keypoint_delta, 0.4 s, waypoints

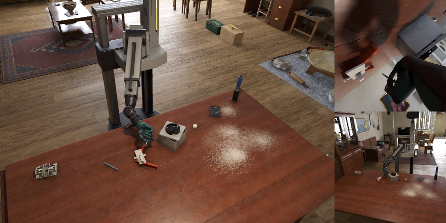R -79 1064 939, 10 3 -99, 93 36 10, 0, tips 18 41 103, 20 54 103, 7 33 75, -8 29 68, -17 31 60. Base. Camera 1919, 2 66 75, 100 -3 0

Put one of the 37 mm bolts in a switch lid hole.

R496507500497506500497505499t501503498i500498499m500500499r500500499l501500501
